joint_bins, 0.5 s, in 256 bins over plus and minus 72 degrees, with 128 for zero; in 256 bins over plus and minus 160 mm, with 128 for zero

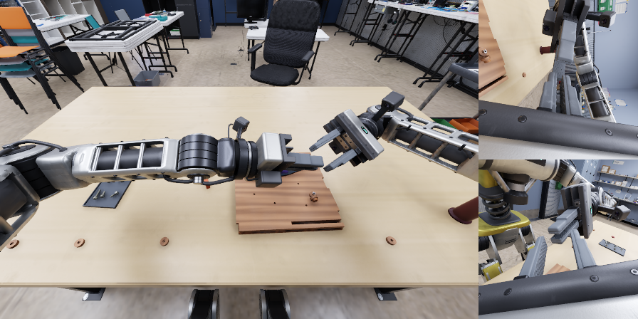R joints 62 56 -73 87 -15 96 -122, 352 -166 976, -57 82 0, 74 52 42, 36. L joints 66 29 -83 123 -135 22 -86, 333 -139 975, 12 -97 -21, -34 -24 91, 7. Torso joints 341. Base. Head 0 47. Camera 120 0 1214, 68 0 -73, 0 -100 0

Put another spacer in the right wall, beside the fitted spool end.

130 141 134 137 102 116 109 84 158 155 110 149 176 137 113 20 128 128 128 128 128 128
